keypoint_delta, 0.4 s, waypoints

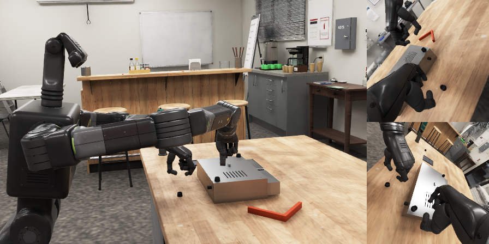R 120 405 1328, 0 100 -1, 8 1 100, 17, tips 17 24 106, 17 69 107, 6 43 74, -10 40 66, -21 39 59. L -27 472 1418, 0 100 -1, -94 1 34, 17, tips 17 -25 106, 17 -69 107, 6 -44 74, -10 -40 66, -22 -39 60. Base. Camera 1303, -1 19 98, 100 4 0

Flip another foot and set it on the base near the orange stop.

R500500500499500496500500505t500500500i500500500m500500500r500500500l500500499 L494571481495500504503501501t500500500i500501500m500500500r500500500l500500500 B500500500
